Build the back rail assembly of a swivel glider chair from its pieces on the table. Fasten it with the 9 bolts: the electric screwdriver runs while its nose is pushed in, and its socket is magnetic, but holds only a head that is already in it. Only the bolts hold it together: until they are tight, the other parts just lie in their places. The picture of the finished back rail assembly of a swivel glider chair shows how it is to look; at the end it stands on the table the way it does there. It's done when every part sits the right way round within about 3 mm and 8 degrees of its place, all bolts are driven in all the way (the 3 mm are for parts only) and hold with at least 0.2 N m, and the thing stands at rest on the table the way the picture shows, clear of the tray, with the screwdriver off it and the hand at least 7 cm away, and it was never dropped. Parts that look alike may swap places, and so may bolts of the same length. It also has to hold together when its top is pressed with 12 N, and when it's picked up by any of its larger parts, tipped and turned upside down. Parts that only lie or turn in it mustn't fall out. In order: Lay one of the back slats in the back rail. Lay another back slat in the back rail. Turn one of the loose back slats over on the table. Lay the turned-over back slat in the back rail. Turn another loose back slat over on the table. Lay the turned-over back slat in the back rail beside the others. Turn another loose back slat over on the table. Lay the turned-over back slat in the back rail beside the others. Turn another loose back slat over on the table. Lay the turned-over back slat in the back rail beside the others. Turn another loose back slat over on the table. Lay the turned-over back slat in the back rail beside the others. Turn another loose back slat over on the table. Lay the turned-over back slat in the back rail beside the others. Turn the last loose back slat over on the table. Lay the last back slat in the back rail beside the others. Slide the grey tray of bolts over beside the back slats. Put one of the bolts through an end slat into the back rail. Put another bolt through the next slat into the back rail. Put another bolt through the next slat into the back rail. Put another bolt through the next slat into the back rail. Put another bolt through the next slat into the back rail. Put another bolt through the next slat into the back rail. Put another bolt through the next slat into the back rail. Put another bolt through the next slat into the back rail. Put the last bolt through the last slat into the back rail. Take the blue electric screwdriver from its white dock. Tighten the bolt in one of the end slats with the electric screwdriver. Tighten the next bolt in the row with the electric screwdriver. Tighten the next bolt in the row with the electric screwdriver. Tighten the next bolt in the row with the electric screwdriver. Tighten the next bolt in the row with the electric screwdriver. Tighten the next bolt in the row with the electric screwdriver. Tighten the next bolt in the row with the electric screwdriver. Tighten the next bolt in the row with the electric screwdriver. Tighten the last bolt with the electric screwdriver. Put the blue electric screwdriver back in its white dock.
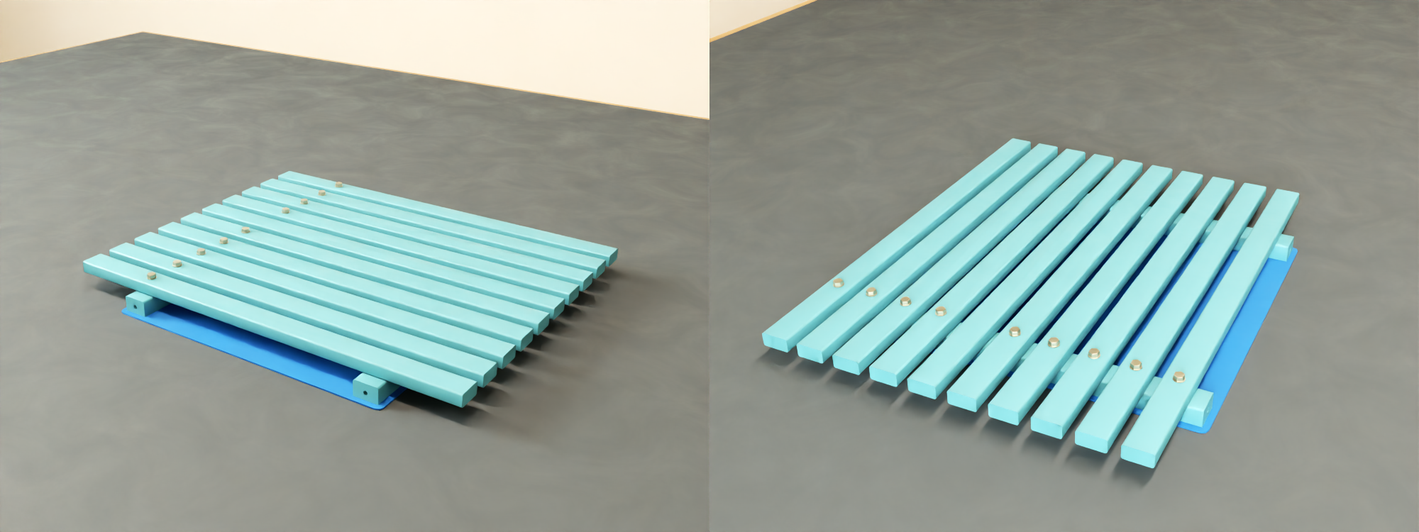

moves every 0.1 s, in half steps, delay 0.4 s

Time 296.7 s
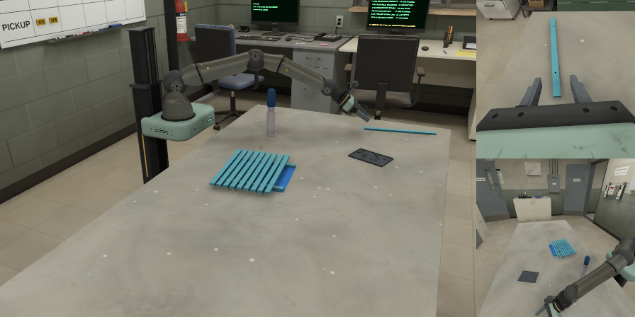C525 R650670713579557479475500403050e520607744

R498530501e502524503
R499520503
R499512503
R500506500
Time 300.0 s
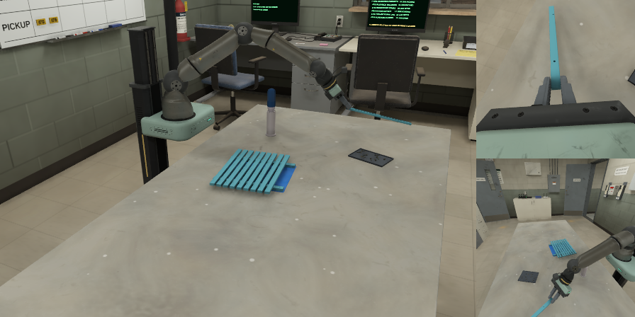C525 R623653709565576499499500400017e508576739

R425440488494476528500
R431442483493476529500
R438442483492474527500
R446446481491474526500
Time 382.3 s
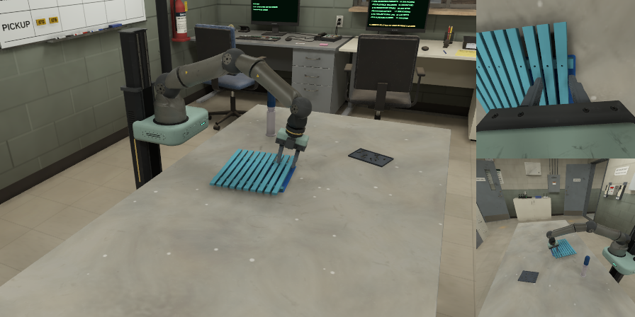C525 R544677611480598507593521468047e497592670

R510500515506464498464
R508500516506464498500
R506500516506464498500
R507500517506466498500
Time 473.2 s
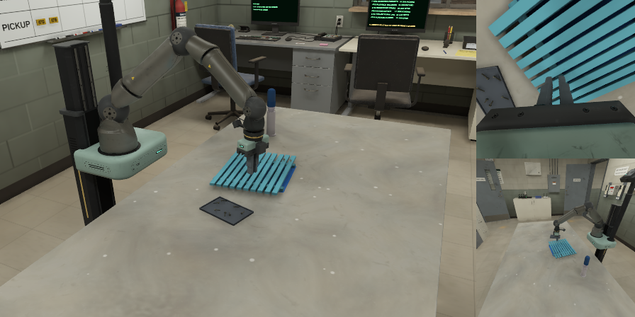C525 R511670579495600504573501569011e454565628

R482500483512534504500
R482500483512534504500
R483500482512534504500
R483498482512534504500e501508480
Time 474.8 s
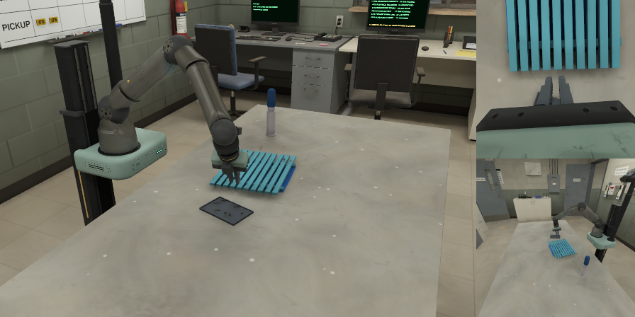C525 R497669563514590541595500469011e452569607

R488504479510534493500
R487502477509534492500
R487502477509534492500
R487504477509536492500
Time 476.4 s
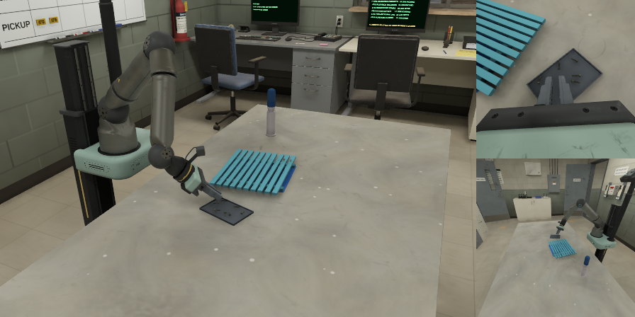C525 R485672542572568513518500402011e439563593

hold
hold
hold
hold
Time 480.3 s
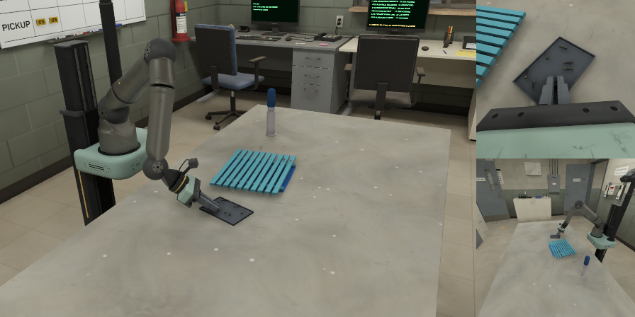C525 R483680539577564502503499400006e440568588

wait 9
R501486502501498502500e501492512
R504466507501498504500
R514460524500492510500
R527466547499482520500
R535474559498476526500
R536480560497476528500
R536486560496476529500
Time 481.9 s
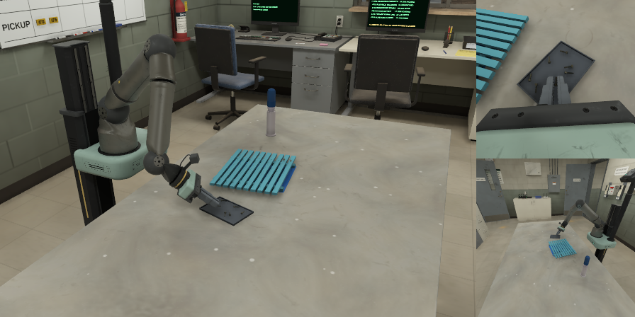C525 R484676540575566503504500400006e440565591

R536490560495476528500e520494561
R538492559493476526500
R539496561493476526500
R536498560491476526500
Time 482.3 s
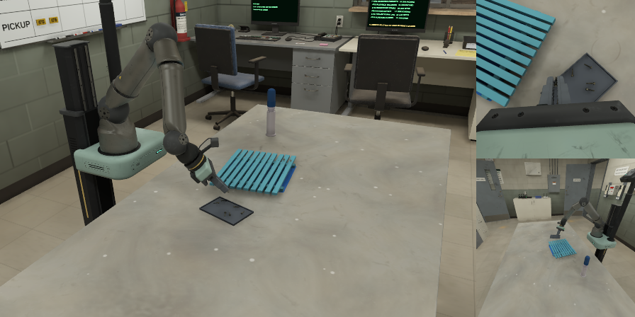C525 R491670553559579514522501402006e440558603

R535502559489476527500
R536502557489476527500
R535502556488476525500
R534502557487476523500e530524562
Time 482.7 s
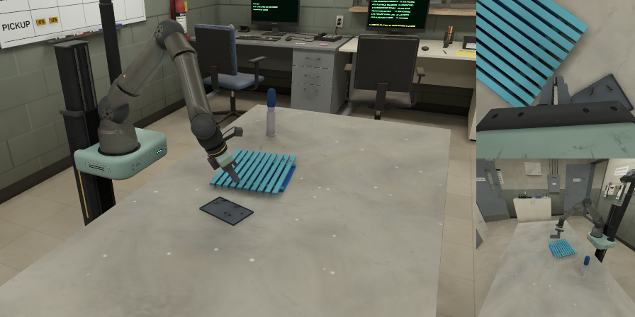C525 R499669567539590519540502408006e444557616

R535502556485478524500
R538502556484476523500
R537500555483476521500
R537500555483478521500
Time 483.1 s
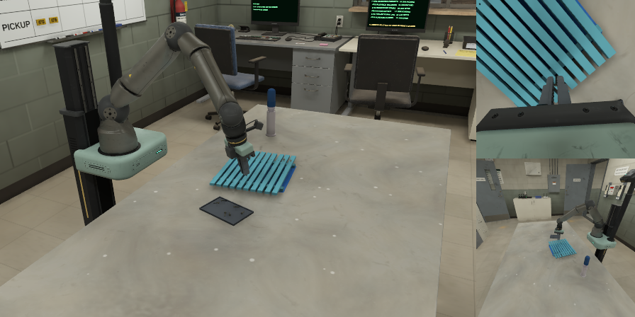C525 R507669580517597515556503417006e450561629

R537502555481478522500
R537502552480476521500
R539498551479476519500
R539498551478476517500
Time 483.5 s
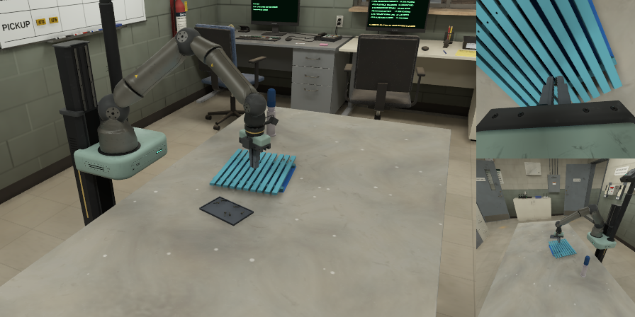C525 R515669592497600504569504428006e456568642

R540500552478476517500
R540498552477478516500
R542496551476478514500
R542496551477478513500
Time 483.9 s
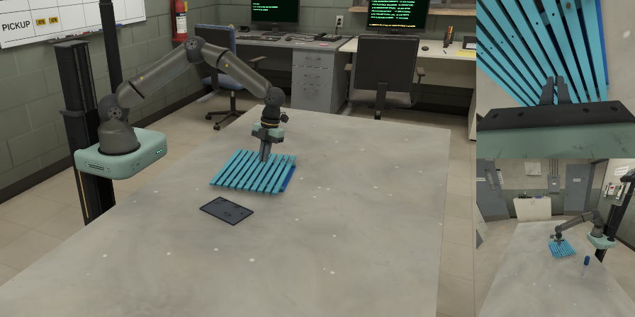C525 R524669604483597486580506441006e461577654

R540500548478478510500
R528510534483484507500
R515522519491492504500
R507522507497496502500
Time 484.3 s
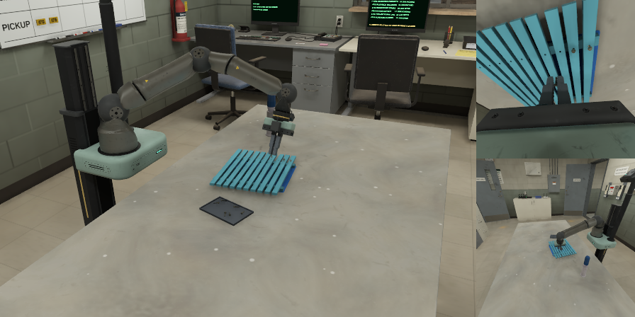C525 R533669616476591465589506455006e465588664

hold
hold
hold
hold
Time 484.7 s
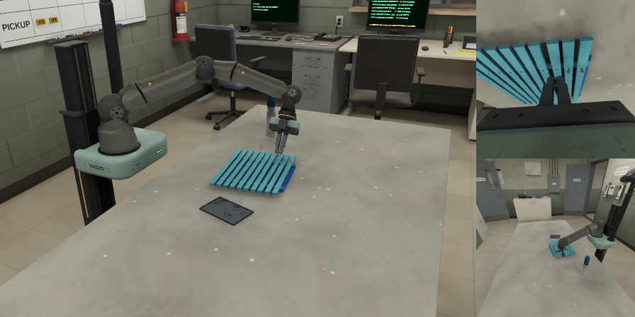C525 R538672622475585453593507463006e467598668

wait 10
R500502500
R500508500e502512506
R500512500
R502512499
R501510497
R500508500
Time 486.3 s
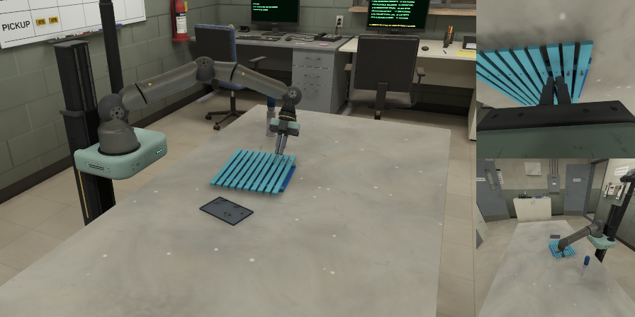C525 R538672622476585453593506464006e467599669

R498506501
hold
hold
hold
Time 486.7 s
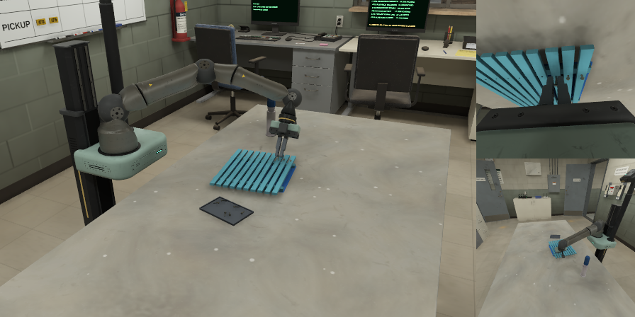C525 R538675622476585453593507464006e468601669

hold
hold
hold
hold
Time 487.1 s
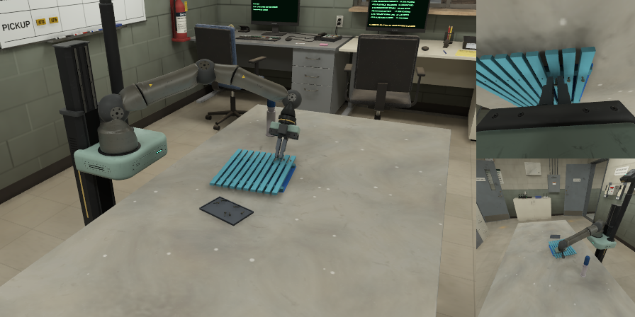C525 R538676622476585453593506464006e468602669

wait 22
R500502500
R498504501
hold
R498502501
R498500501500500500515
R500500500500500500503
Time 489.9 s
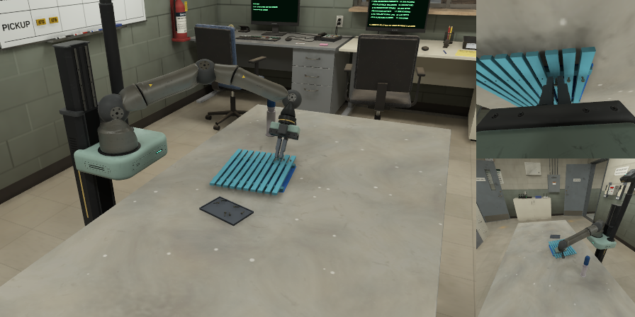C525 R538676622476585453593506464006e468602669

R499488498
R497470495502502499500
R489464483509508496500
R477478465519516492500
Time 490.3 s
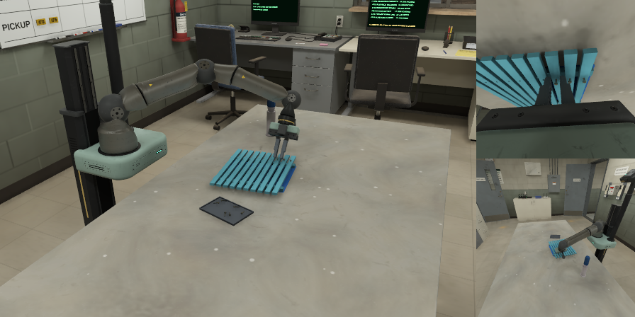C525 R538676622476585453593507463021e467602670

R470490452525520488503
R469496451526522485500
R469498451526522485500
R470500452525522483500
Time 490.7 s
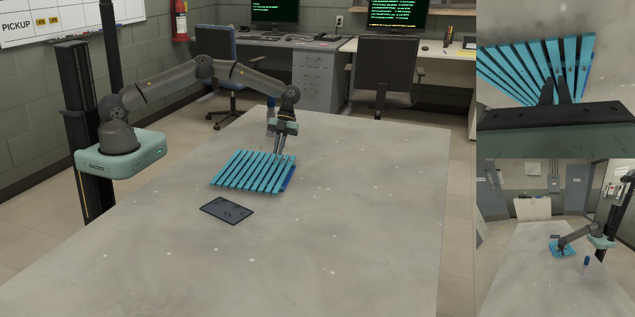C525 R536671620476588458591506460008e466597668

R472500451524524482500
R472500451524522482500
R471500450524522482500
R471498450523522480500
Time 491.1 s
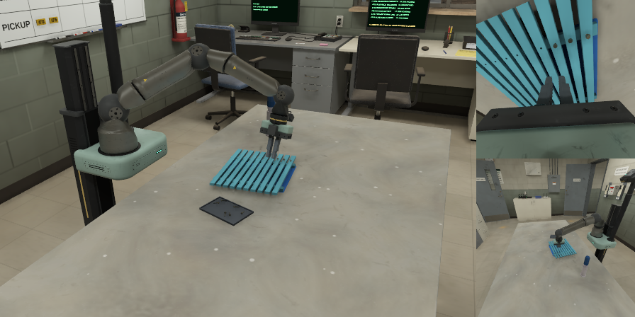C525 R529670608481596481584506446011e464585659

R474498450520522479500
R474498450519522478500
R474498447518524476500e480470449
R474498447518524476500
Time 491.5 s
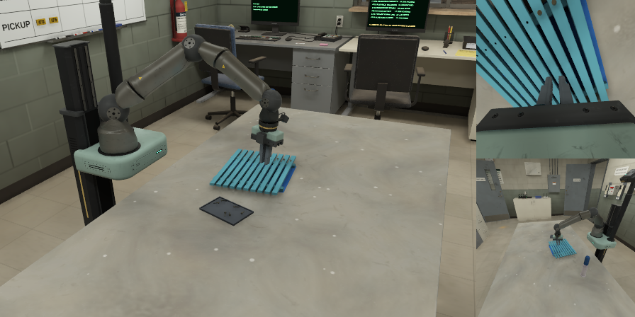C525 R523670597494600501574505433011e461574647

R476500446516522474500
R476498446515522476500
R474498447514522474500
R476500446514522474500
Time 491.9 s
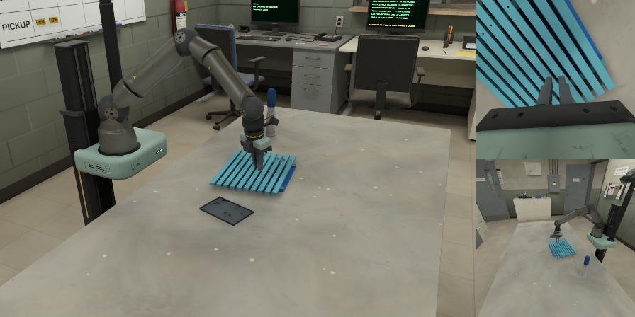C525 R517669586513598514562503421011e456567635

R476500444513524472500
R476500444510524472500
R474502443508522473500e480498449
R474504443508522473500
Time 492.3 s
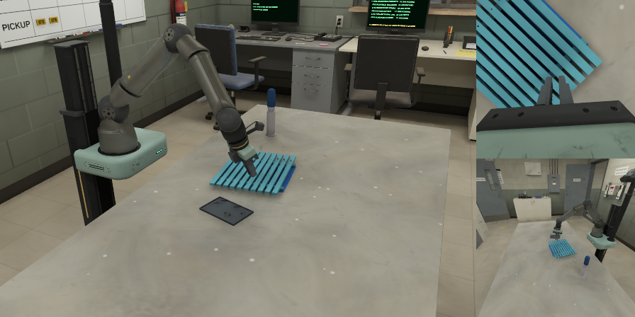C525 R511669574535591521548502412011e450561622

R474506443507524471500
R472508441507524471500
R475512442505522472500
R477514445504520473500e498526451
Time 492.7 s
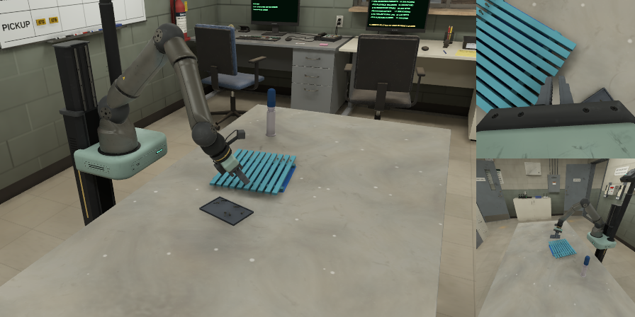C525 R506670561557580520532501405011e445560610

R481520457502516477500
R488530475501510487500
R495526489501506494500
R501512497
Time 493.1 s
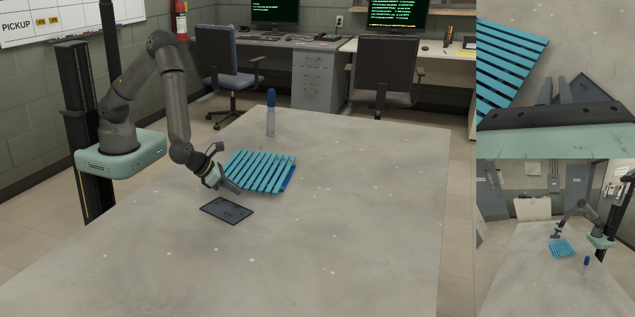C525 R500671548576564511514500401011e441562598

R500504500
hold
hold
hold
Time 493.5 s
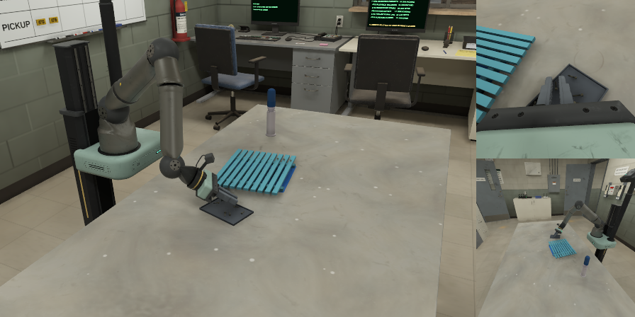C525 R498677543582557506507500400011e442568590

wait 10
R498504501500502500500
R497510502500506500500
R499514503
R501514502500502500500
R500510500
